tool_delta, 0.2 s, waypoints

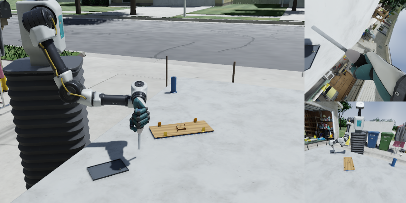R -96 507 1066, -59 22 -78, 80 23 -55, 0, tips 35 64 102, 20 38 67, 5 35 68, -9 32 63, -23 34 57. Base. Camera 692, 0 35 94, 100 1 0

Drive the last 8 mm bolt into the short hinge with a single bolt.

R500501500500501500500t500501499i501509491m500509494r499509486l501509495 B475469500
